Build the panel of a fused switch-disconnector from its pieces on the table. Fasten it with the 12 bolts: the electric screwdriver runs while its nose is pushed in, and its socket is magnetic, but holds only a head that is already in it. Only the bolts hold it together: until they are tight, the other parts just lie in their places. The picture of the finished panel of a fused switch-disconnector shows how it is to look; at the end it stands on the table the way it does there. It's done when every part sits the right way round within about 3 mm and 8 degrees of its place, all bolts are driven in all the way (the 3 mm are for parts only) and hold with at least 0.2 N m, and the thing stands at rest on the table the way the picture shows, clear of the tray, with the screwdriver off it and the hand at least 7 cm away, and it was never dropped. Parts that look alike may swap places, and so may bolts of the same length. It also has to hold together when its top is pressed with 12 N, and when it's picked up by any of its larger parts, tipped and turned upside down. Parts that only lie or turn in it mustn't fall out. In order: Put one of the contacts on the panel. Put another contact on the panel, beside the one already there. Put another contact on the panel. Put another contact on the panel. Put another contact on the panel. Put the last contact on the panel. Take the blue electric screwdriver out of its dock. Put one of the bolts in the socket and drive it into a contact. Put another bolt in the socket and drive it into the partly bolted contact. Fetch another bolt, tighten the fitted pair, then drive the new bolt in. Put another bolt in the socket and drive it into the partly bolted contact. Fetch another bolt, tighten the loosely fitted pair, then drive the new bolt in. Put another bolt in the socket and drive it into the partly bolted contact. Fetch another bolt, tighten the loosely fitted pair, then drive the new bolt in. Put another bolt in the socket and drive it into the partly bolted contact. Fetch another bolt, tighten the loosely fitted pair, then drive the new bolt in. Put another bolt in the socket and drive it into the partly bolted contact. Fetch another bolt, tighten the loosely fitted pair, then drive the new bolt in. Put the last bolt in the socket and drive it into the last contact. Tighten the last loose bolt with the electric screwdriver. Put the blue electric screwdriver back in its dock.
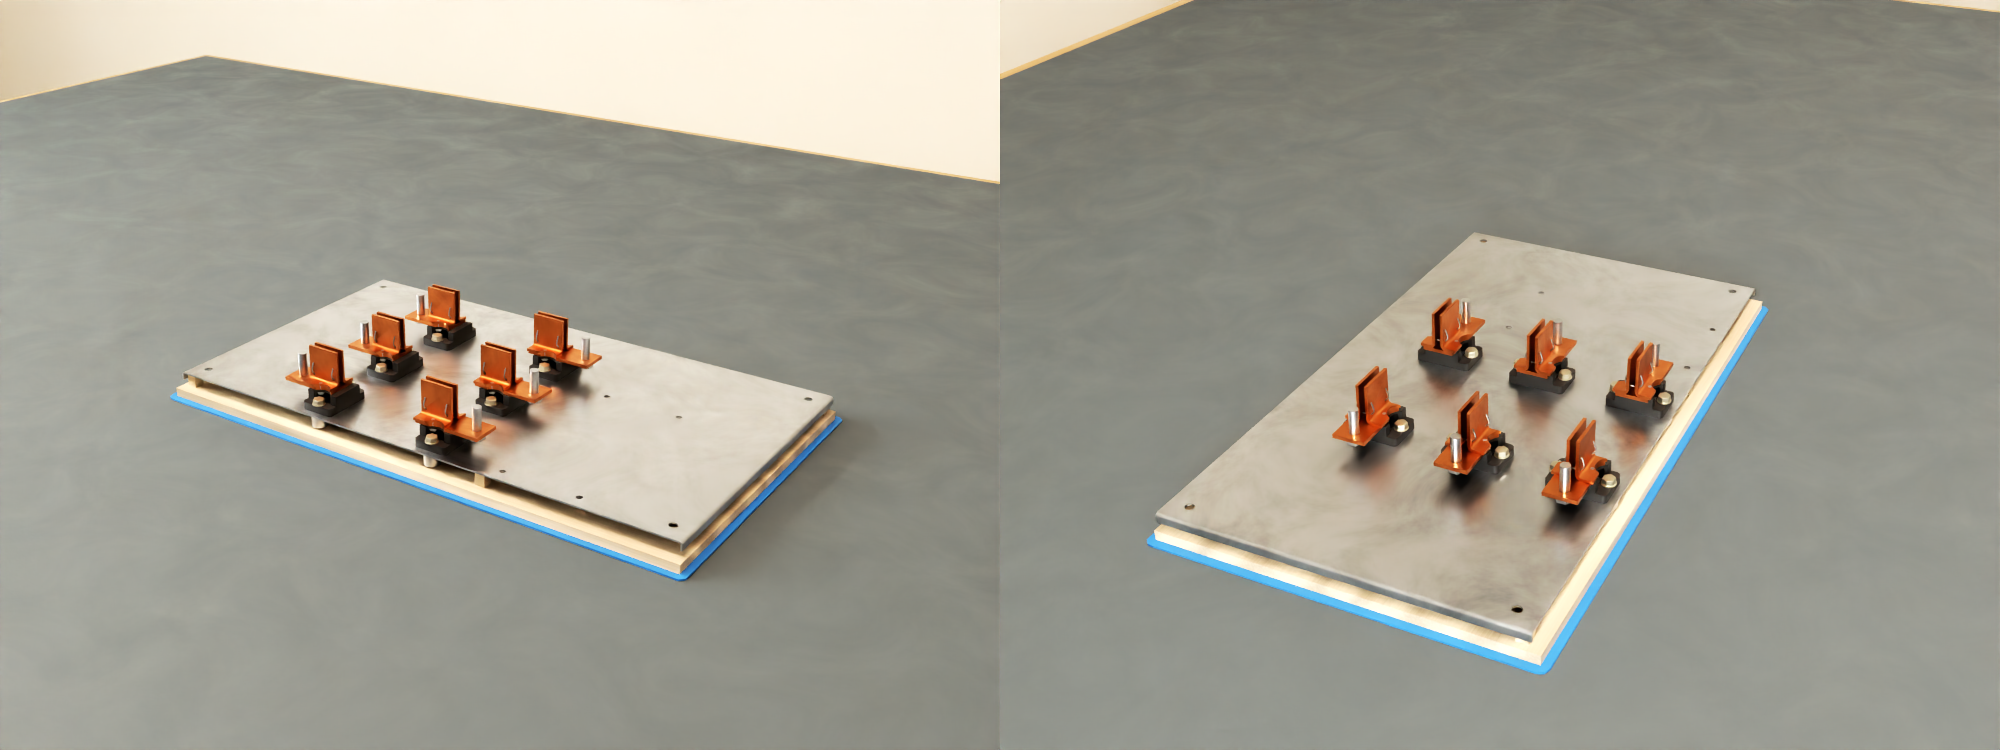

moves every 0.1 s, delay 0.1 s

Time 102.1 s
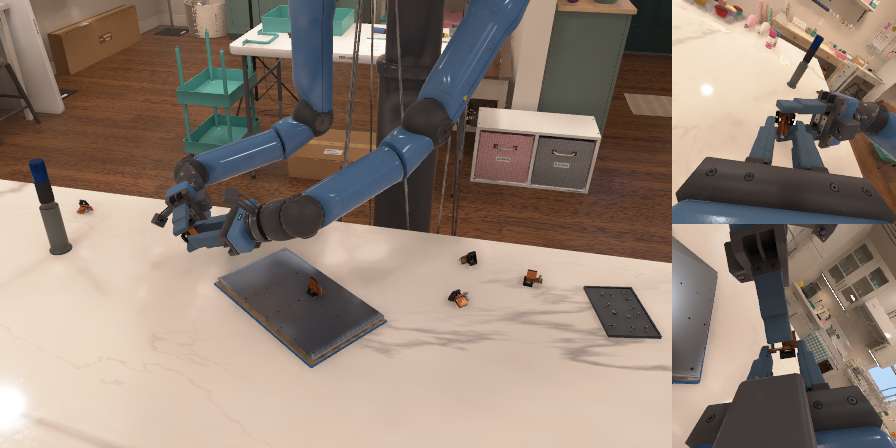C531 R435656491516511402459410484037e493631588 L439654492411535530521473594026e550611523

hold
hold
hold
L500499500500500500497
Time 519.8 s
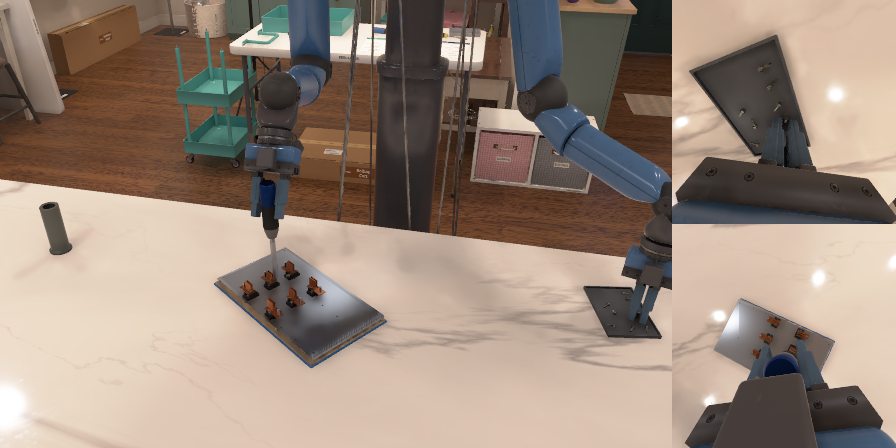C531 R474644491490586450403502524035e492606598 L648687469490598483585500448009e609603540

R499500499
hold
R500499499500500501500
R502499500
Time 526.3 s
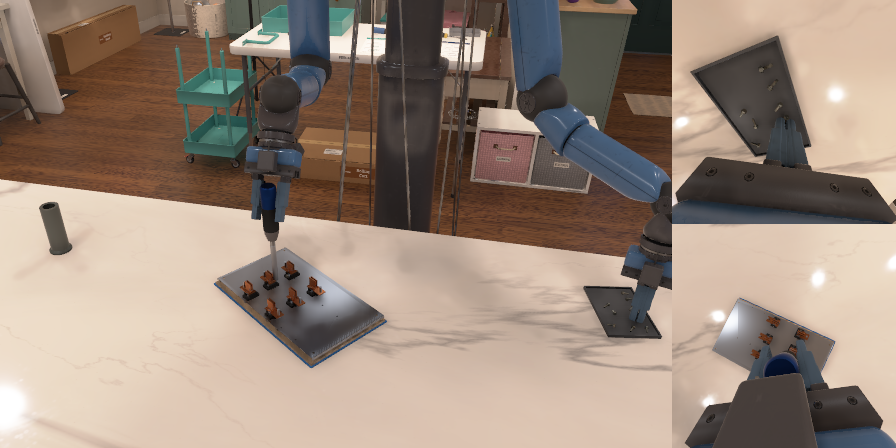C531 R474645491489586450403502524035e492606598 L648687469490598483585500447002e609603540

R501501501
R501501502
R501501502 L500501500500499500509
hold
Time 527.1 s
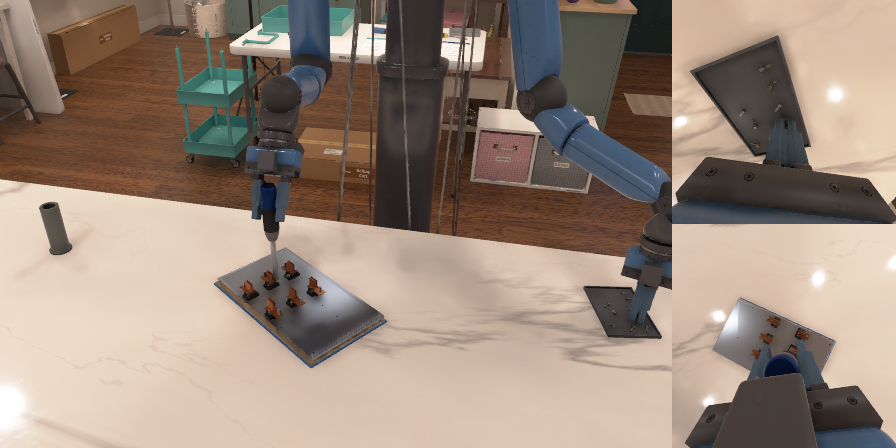C531 R474645491490586450403502524035e492606598 L648687469490598483585500448003e609603540

R501501500
R501502500500500500500
R501502500
hold
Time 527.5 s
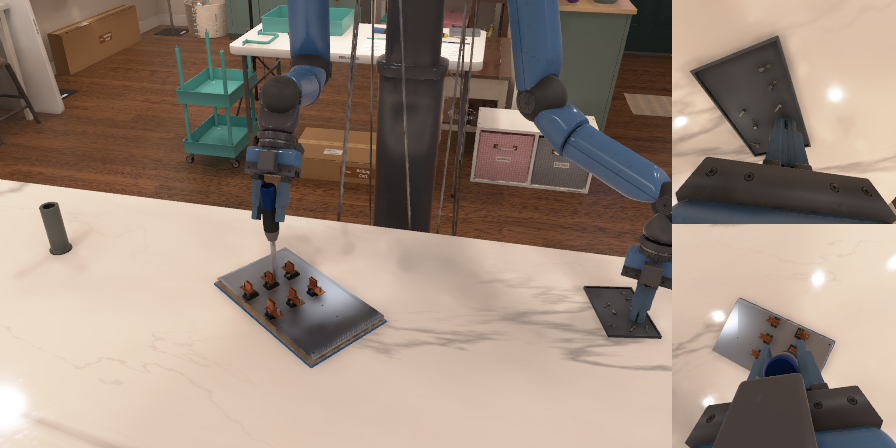C531 R474645491489586450403502524035e492606598 L648687469490598483585500448003e609603540

R501501500
hold
R500501500
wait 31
R501502500 L500495500
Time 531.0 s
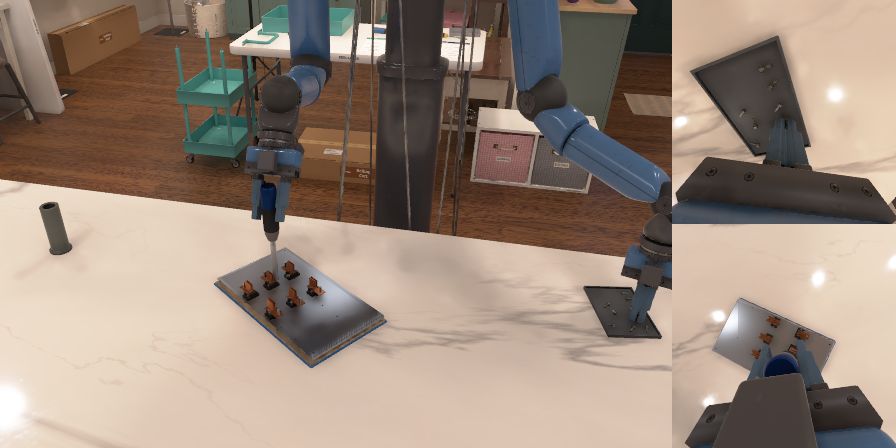C531 R474645491490586450403502524035e492606598 L648687469490598483585500448003e609603540

R501504500 L500485500
R500505500 L494478501502498501500
R500505500 L483478505505494502500
R500505500 L470483509510490504500
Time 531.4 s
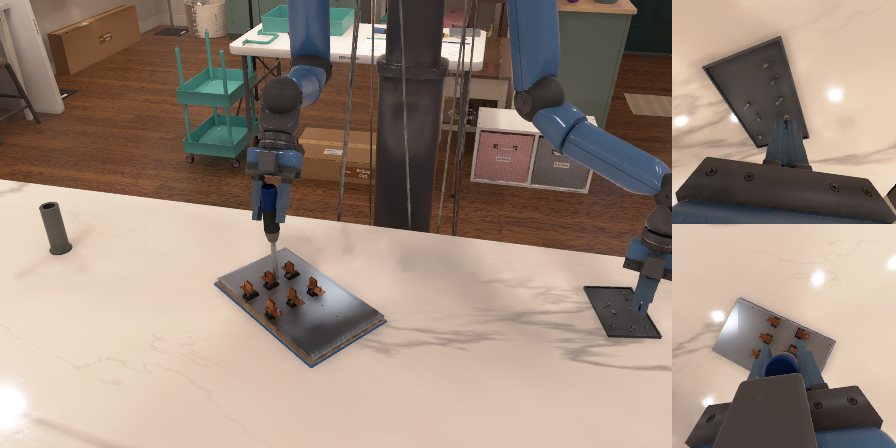C531 R474646491489586450403502524035e492606598 L647681469490598484586501449003e608604541

R500506500 L457490513514485506500
L449495515517481507500
L446496515518481508500
L444495515518481508500
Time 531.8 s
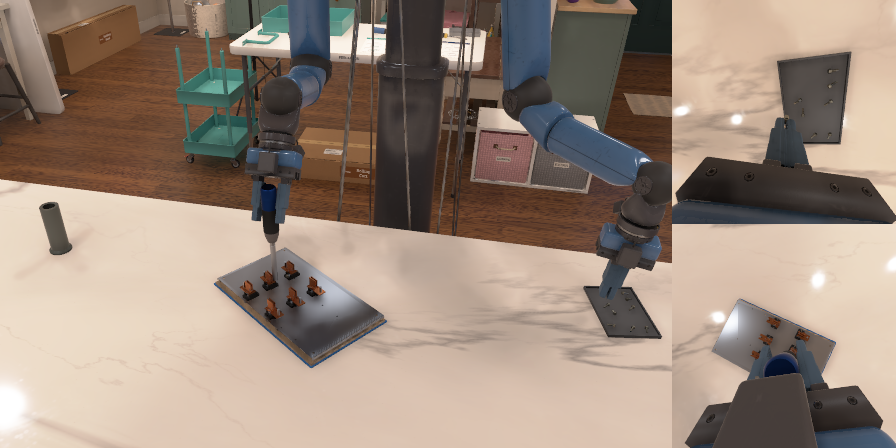C531 R474646490489586450403502524035e492606598 L630676474484599500594515470003e603605544

L443495517518480508500
L443495516518480508500
L444496514518481508500
L444495513518481509500
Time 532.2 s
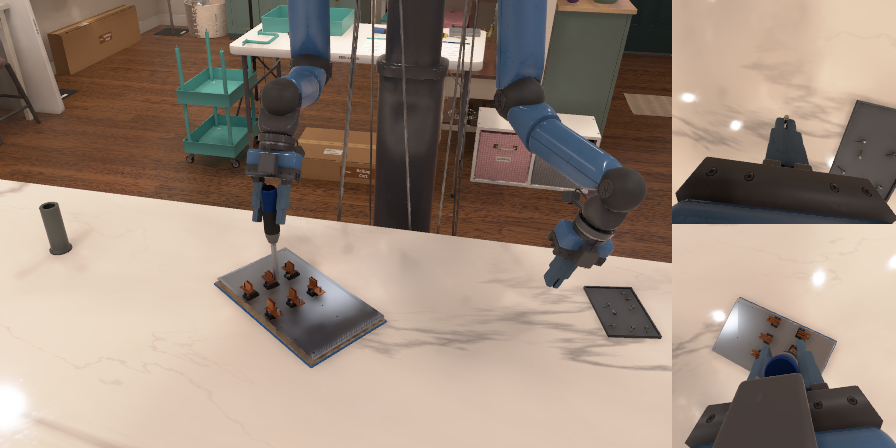C531 R474647490490586450403502524035e492606598 L606674482471594519596529505003e599606545

L444494513517480509500
L444494513517480508500
L444494513518480508500
L444493513518480508500
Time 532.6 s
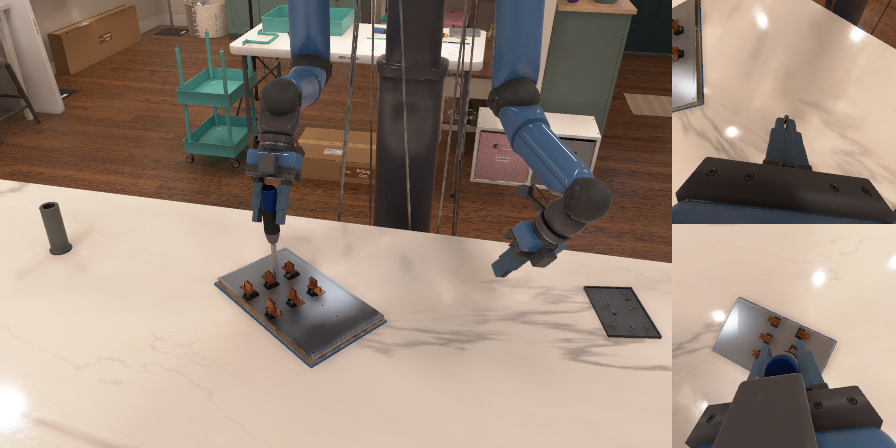C531 R474647490490586450403502524035e492606598 L584672487455584530587534536003e597606546

L444493513518480508500
L445495513517480509500
L446496512517480509500
L445496510518480508500
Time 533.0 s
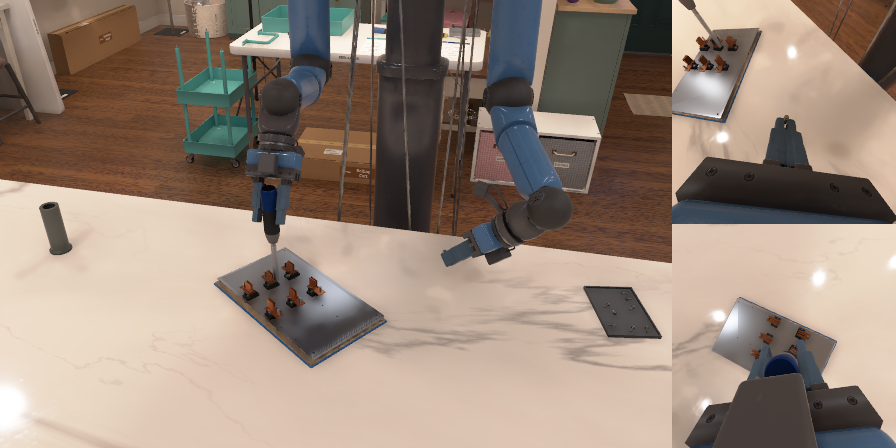C531 R474647490490586450403502524035e492606598 L557669494434567535565527571003e595606549

L444495510518480508500
L447494509516480508500
R499501500 L453494508514482507500
R499499500 L462494506512486505500
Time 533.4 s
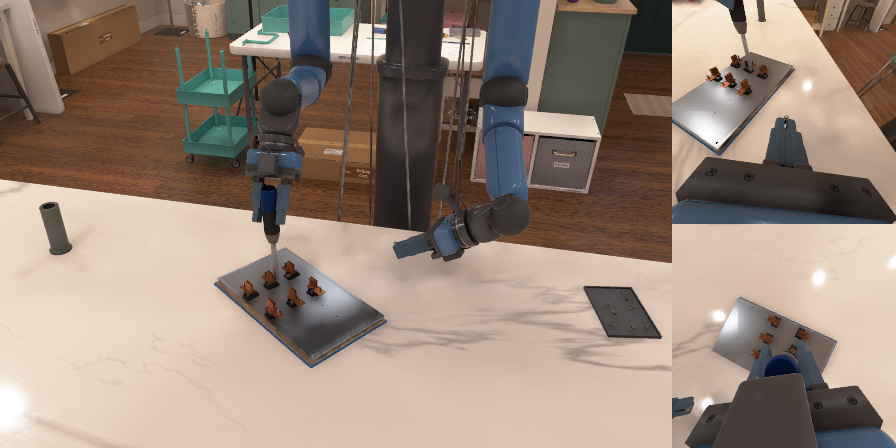C531 R474647490490586450403502524035e492606598 L533667498419550528539512591003e594607554

R499498500 L473495504509490504500
L483497502505494503500
R500499500 L493499501502497502500
hold
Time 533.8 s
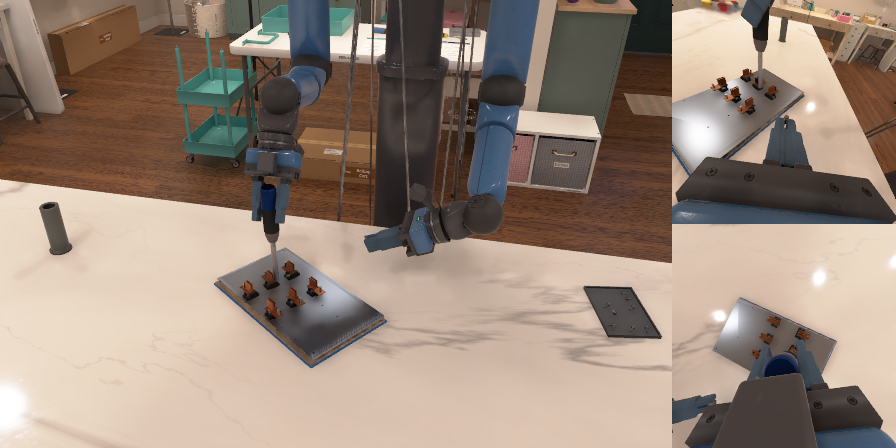C531 R474646490490586450403503524035e492606598 L521665500412542522524500597003e594607557

hold
hold
hold
hold
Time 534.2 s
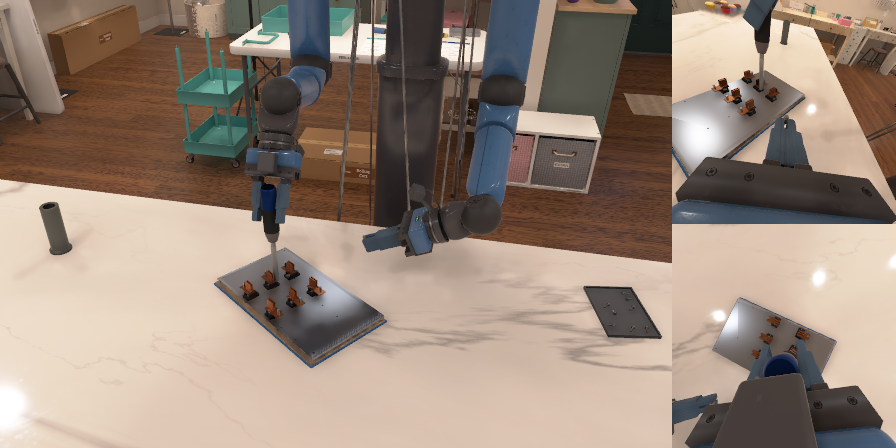C531 R474646490490586450403502524035e492606598 L521665501411541521523500597003e594607557

hold
hold
hold
R500499500500500501500
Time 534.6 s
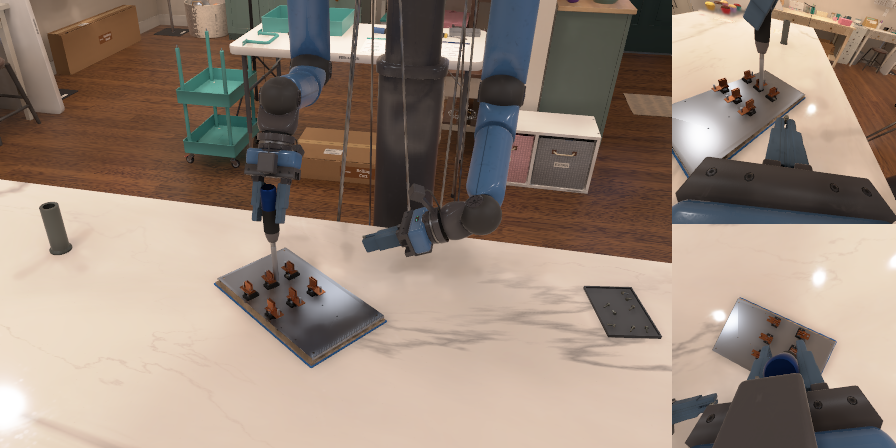C531 R474646490490586450403502524035e492606598 L521665500411541521523500597003e594607557

hold
hold
hold
hold
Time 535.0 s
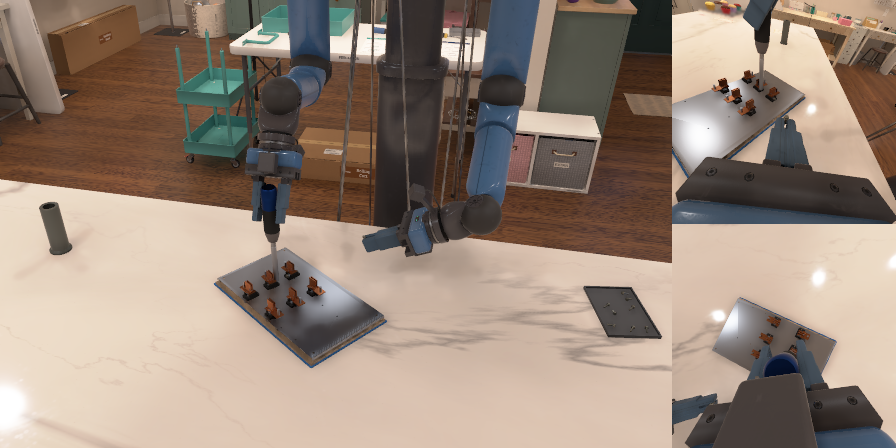C531 R474646490490586450403502524035e492606598 L521665500411541521523500597003e594607557

hold
hold
hold
hold
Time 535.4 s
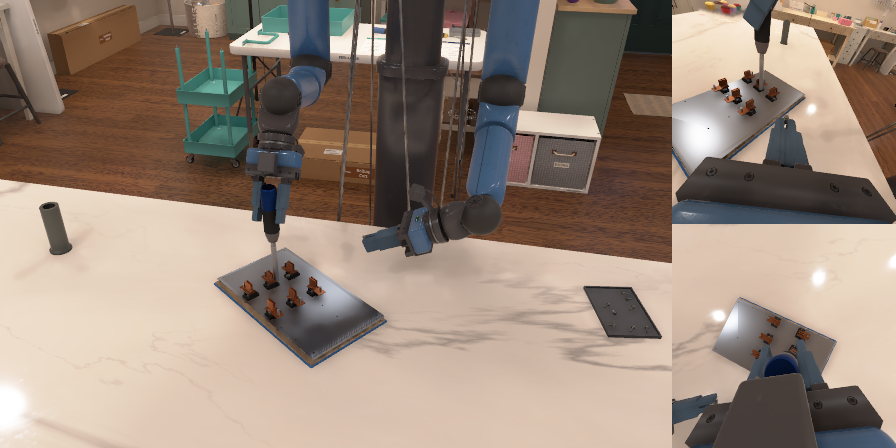C531 R474646490490586450403502524035e492606598 L521665500411541521523500597003e594607557

hold
hold
hold
hold
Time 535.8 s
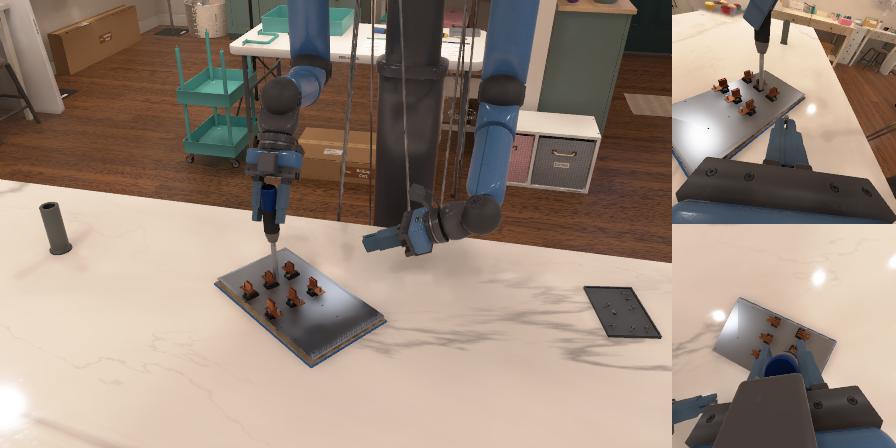C531 R474646490490586450403502524035e492606598 L521665500411541521523500597003e594607557

hold
hold
hold
hold
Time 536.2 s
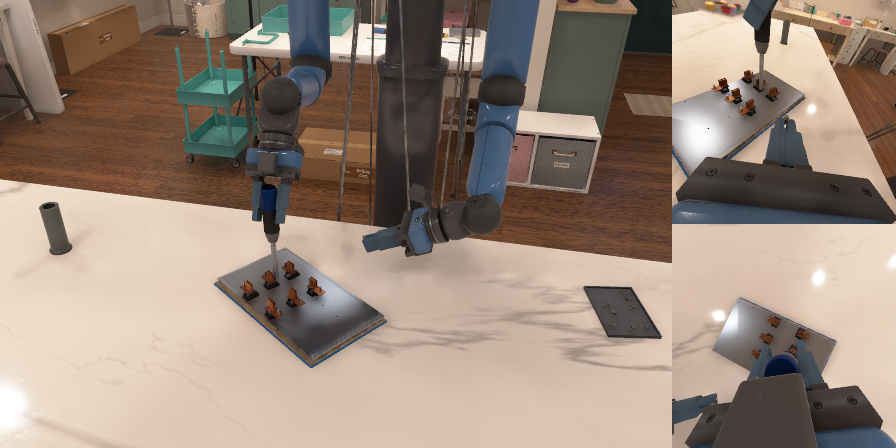C531 R474646490490586450403502524035e492606598 L521665500411541521523500597003e594607557

hold
hold
hold
hold
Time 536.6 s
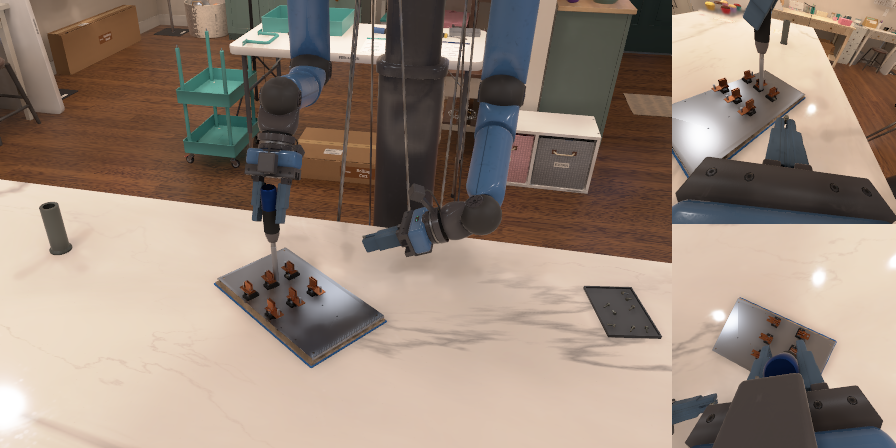C531 R474646490490586450403502524035e492606598 L521665500411541521523500597003e594607557

hold
hold
hold
hold
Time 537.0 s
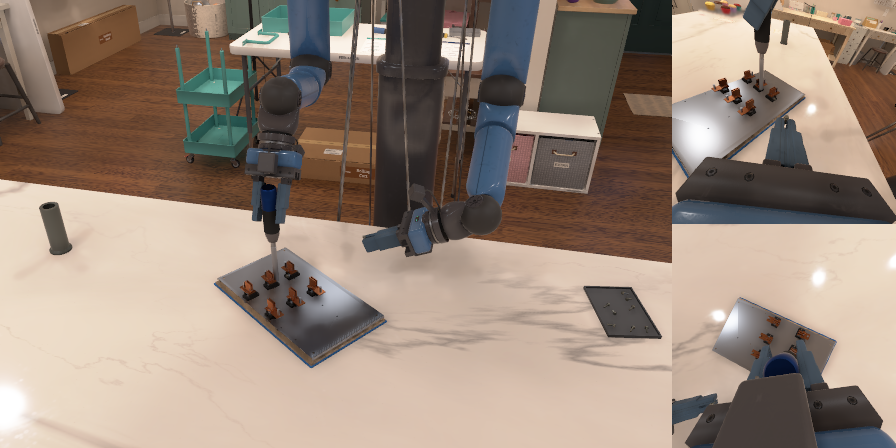C531 R474646490490586450403502524035e492606598 L521665500411541521523500597003e594607557

hold
hold
hold
hold
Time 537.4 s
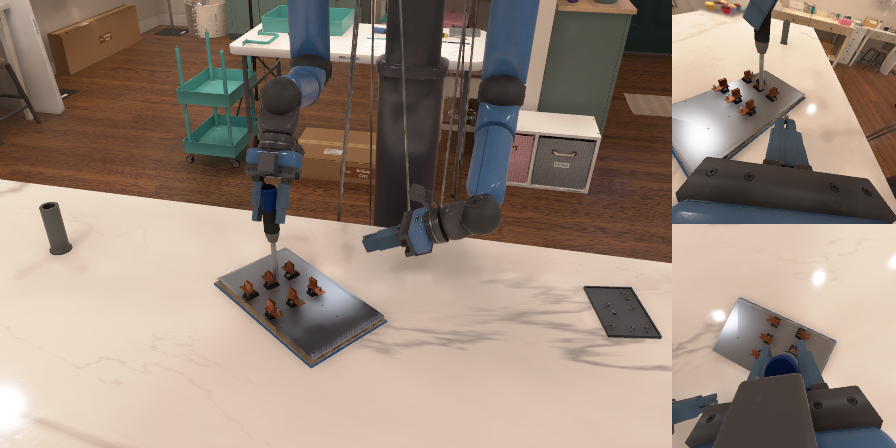C531 R474646490490586450403502524035e492606598 L521665500411541521523500597003e594607557

hold
hold
hold
hold
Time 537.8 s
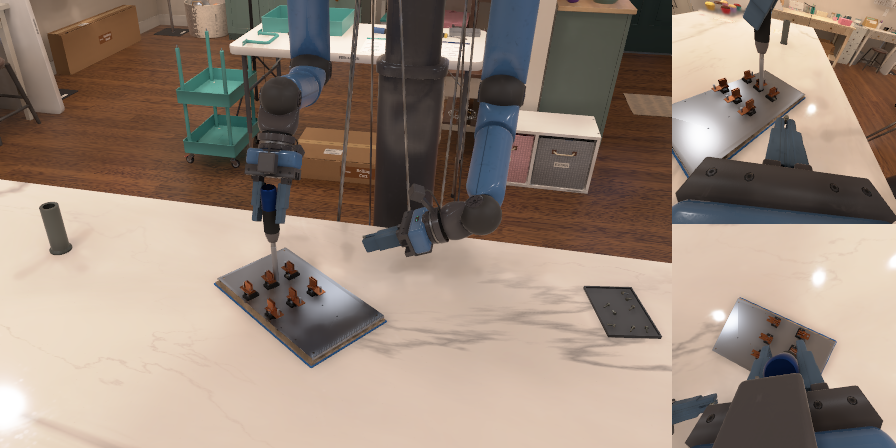C531 R474646490490586450403502524035e492606598 L521665500411541521523500597003e594607557

hold
hold
hold
hold
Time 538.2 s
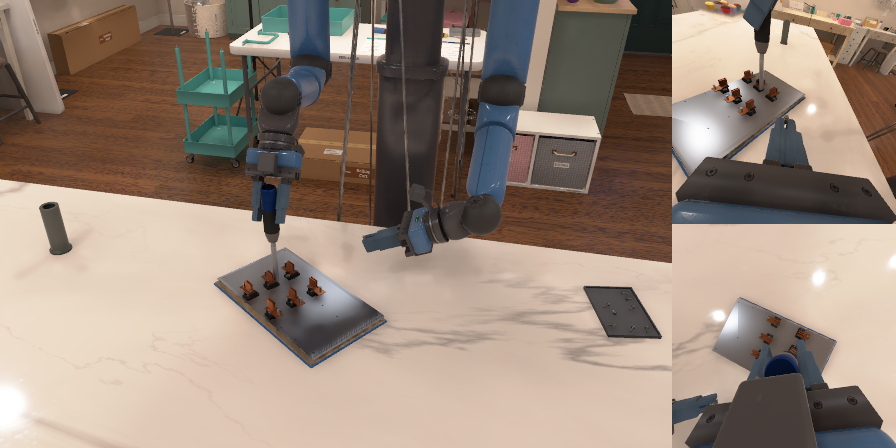C531 R474646490490586450403502524035e492606598 L521665500411541521523500597003e594607557

R499498500
R500491500
R501482500
R505474501
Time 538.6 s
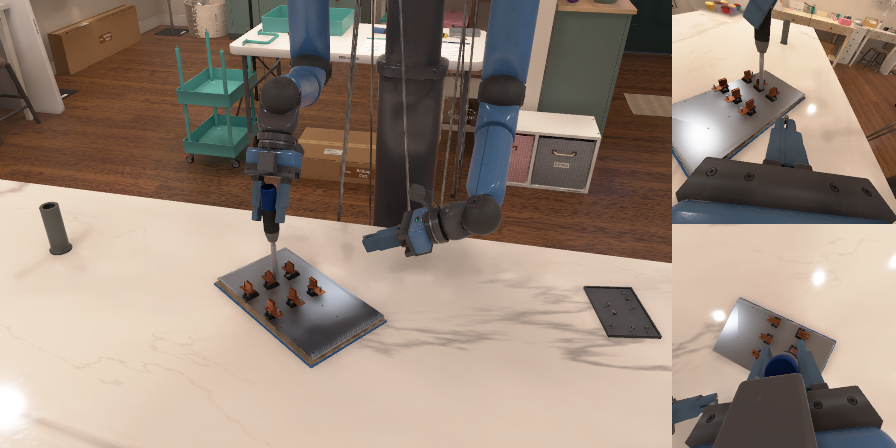C531 R474645490490586450403502524035e492606598 L521665500411541521523500597003e594607557

R510469502
R524470504
R539474506
R546477508501500501500
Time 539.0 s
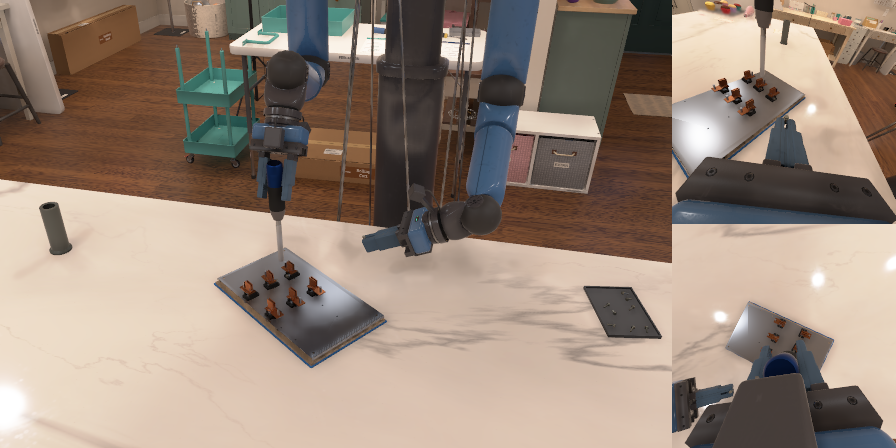C531 R480633491489586450403502524035e490606597 L520665500411541521523500597003e594607557

R547477508
R548477507500500500500
R548477506
R543482506
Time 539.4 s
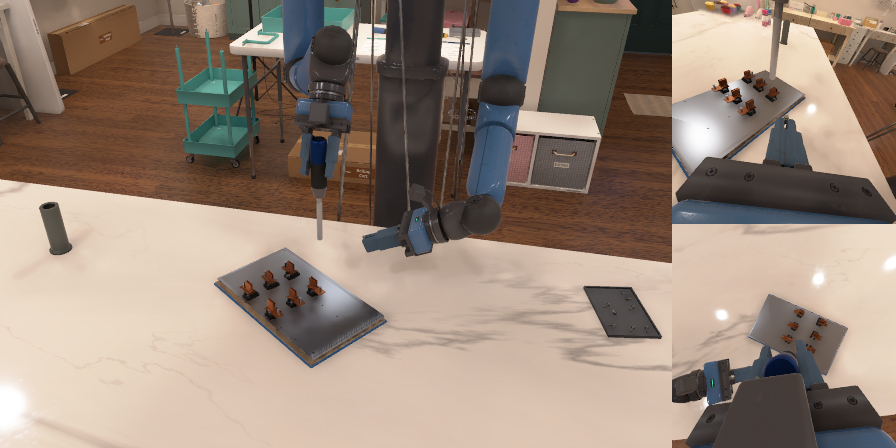C531 R497624494488586451403500524035e488607593 L521665500411541521523500597003e594607557

R537487505
R528493504
R520498503
R510500502500500500500
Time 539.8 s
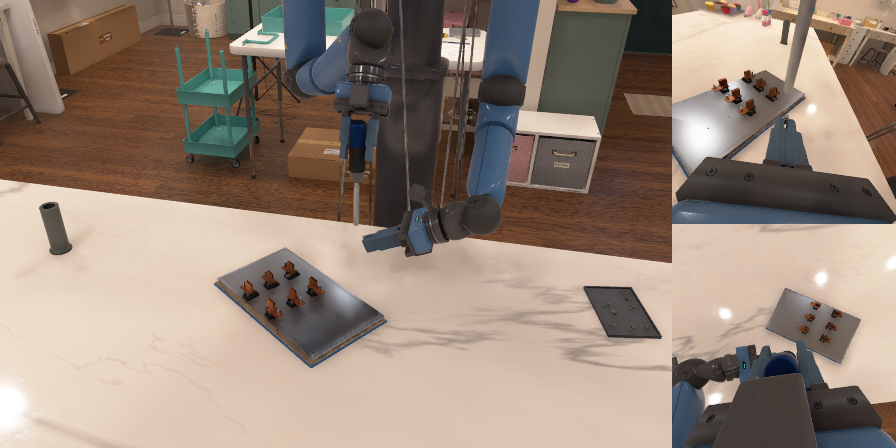C531 R516617497488586451403500524035e490607586 L521665500411541521523500597003e594607557

R503500501
hold
hold
hold
hold
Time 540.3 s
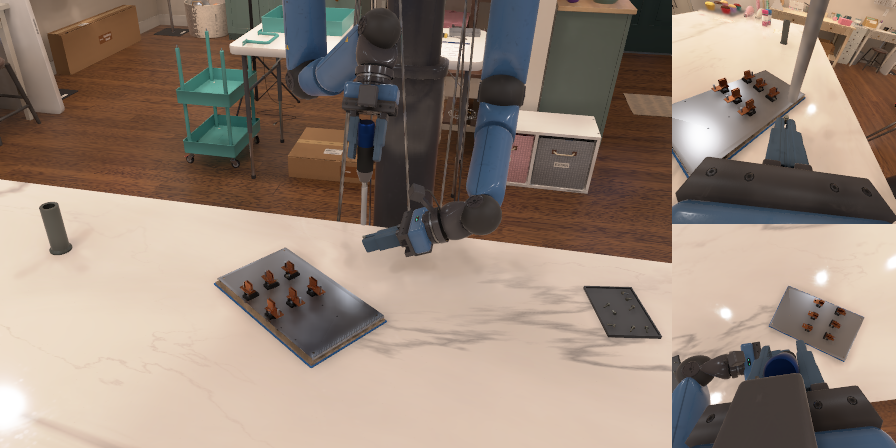C531 R519617497488586451403500524035e490607585 L521665500411541521523500597003e594607557

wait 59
R501503500
R502509500
R502512500
R501510500
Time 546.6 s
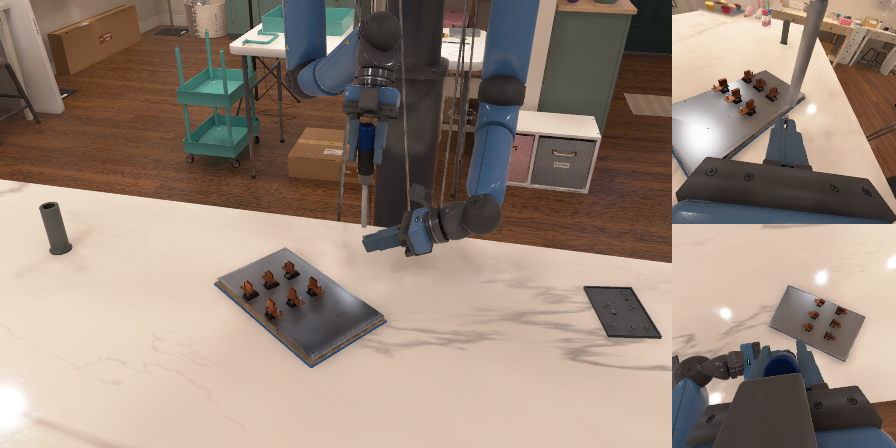C531 R519619497488586451403500524035e490607586 L521665500411541521523500597003e594607557

R500507500
R500505500 L500499500
R500504500
R500503500
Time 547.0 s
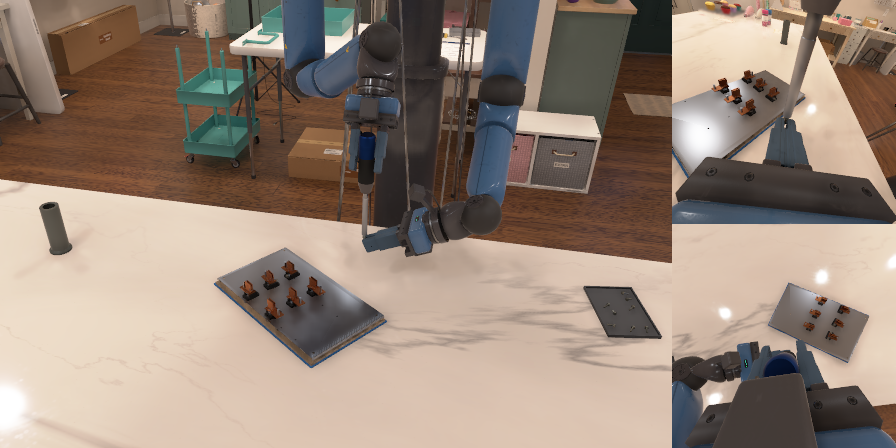C531 R519623496488586451403500524035e489607587 L521665500411541521523500597003e594607557

R500502501 L500499501501500504500
R500502501 L499498501503500512509
L498499501504500517500
L497499500504500518500
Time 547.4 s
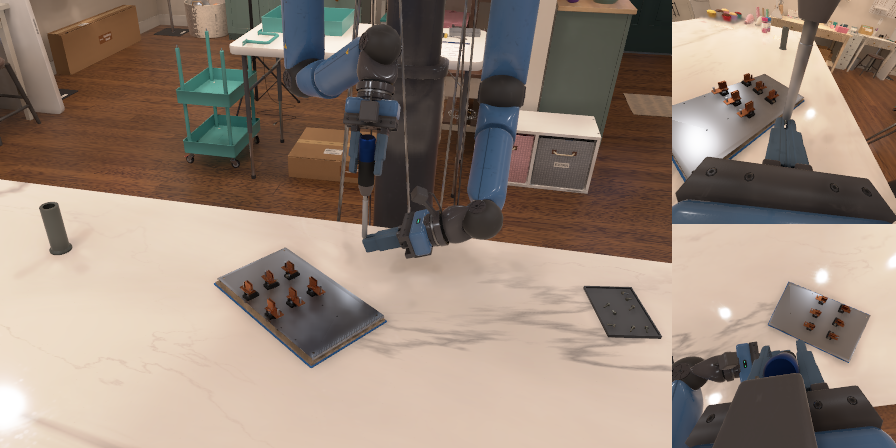C531 R519624497488586451403500524035e489607588 L521665501410537522523500597003e593607555

R499501499 L497499500505500518500
L498498500505500518500
L499498501503500514500
R499498500 L500498501
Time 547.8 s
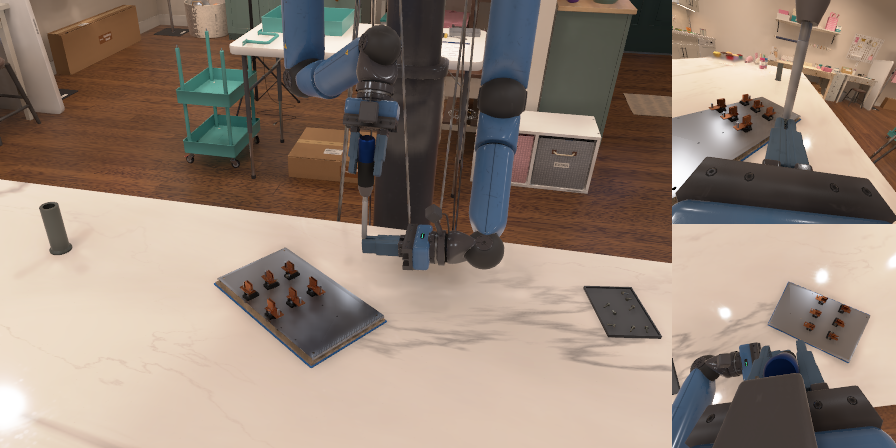C531 R519624496488586451403500524035e489607588 L519665501403506523523500597003e590605542

R498497501
hold
hold
R500501500 L500500500
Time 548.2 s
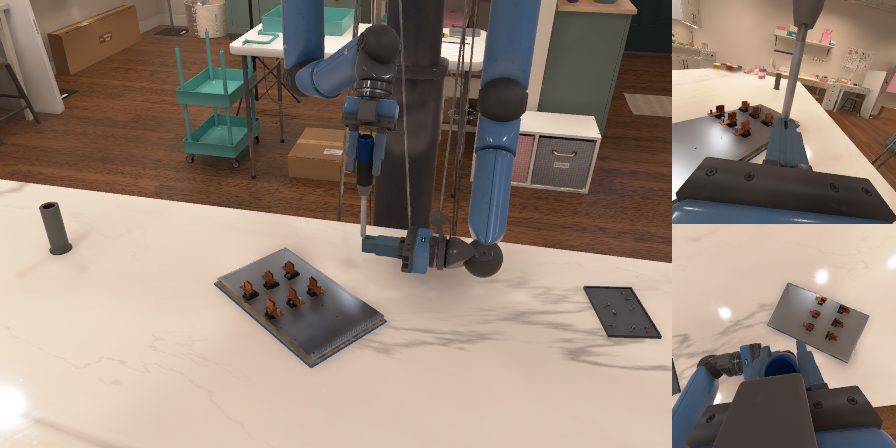C531 R518624496488586451403500524035e489607588 L519665501403501523523500597003e589604538

R500503500
R501504501
R501504501 L500498500500500501500
R500505501
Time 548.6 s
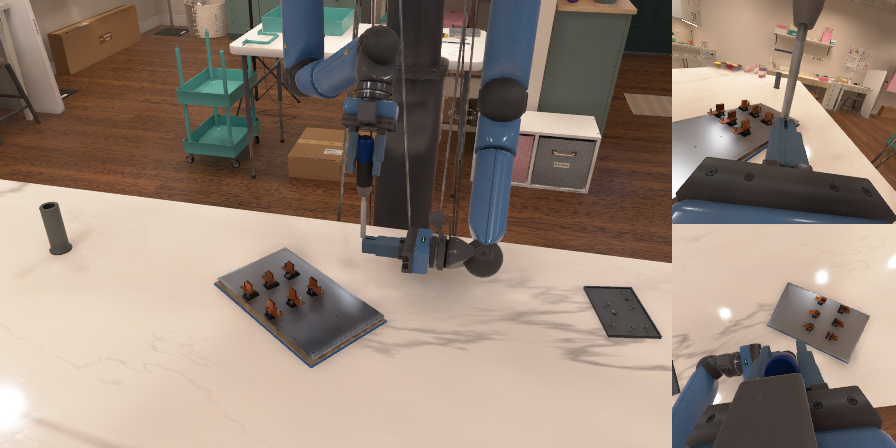C531 R518624496487586450403500524035e488607588 L519665501403501523523500597003e589604538

R500505501
R500505501
hold
hold
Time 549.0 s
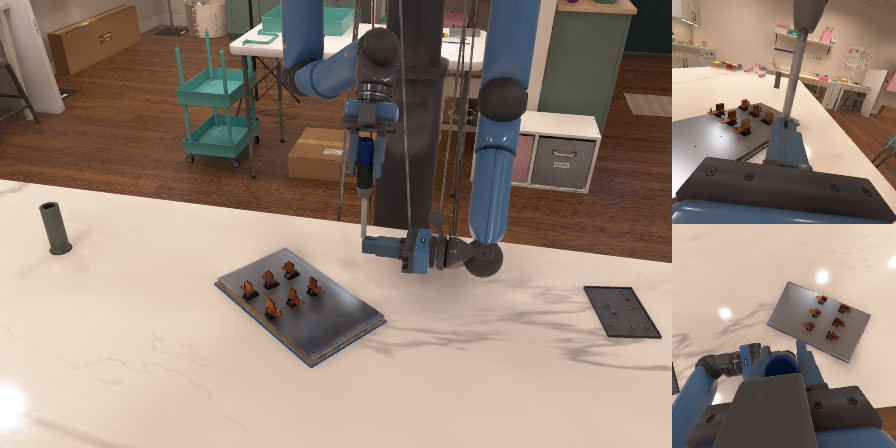C531 R519625497488586451403500524035e488607589 L519665501403502523523500597003e589604538

L500498500
hold
hold
R500499500500500500500 L500499500500500500500
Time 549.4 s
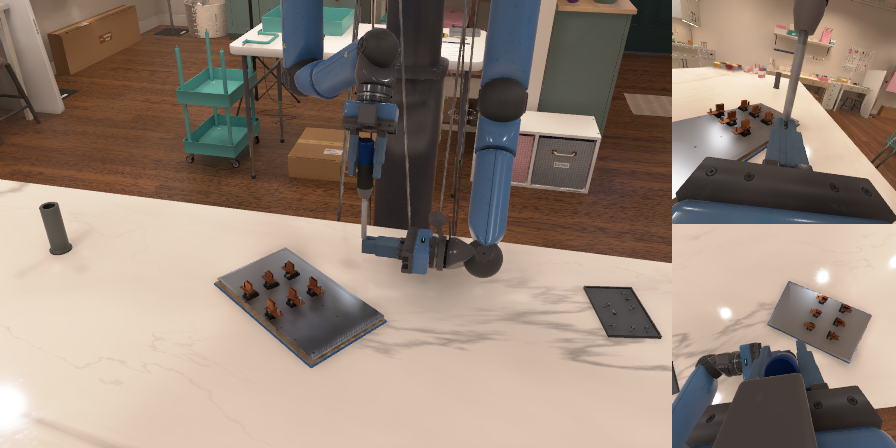C531 R519626497488586451403500524035e488607589 L519665501403501524524500597003e589604538

hold
hold
hold
L500499501
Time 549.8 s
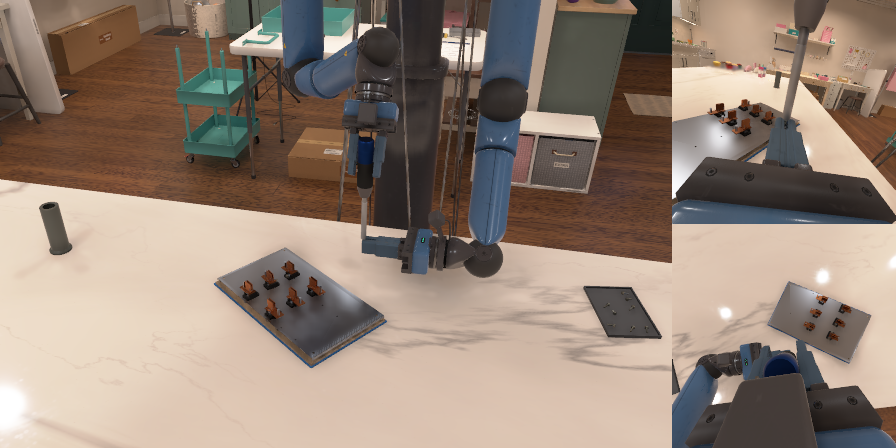C531 R519625497488586451403500524035e488607589 L519665501403502524524500597003e589604538

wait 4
L500498500
R500500501 L500497500500500502500
R500499501 L501497501501500502500
R501499500500500501500
R500498500
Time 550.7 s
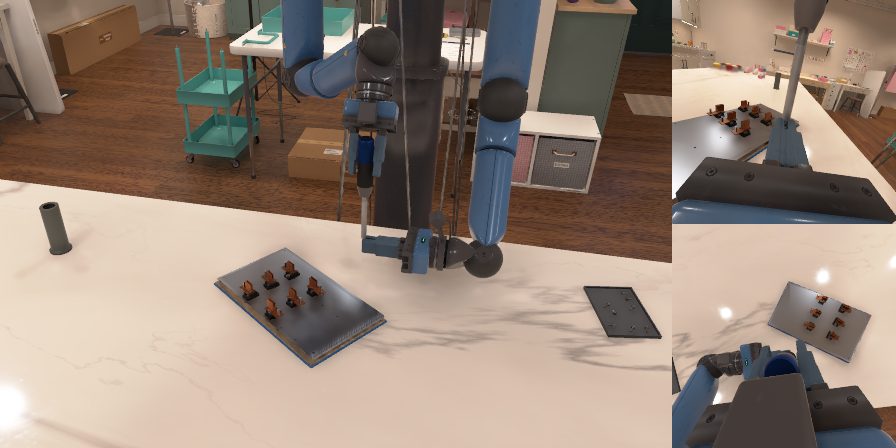C531 R519625497488586450403501524035e488607589 L519665501403501524524500597003e589604538

hold
hold
R500499500
hold
hold
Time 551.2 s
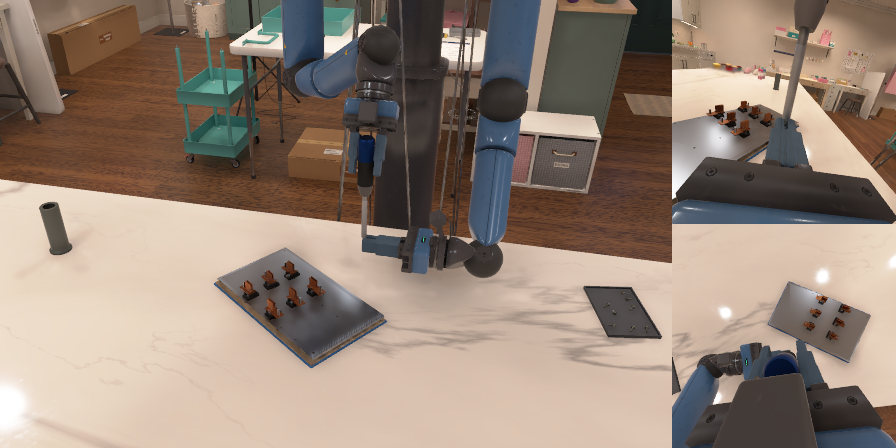C531 R519624497488586451403500524035e488607588 L519665501403500524524499597003e589604538

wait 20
L500500500500500500515
L500500500500500500511
hold
hold
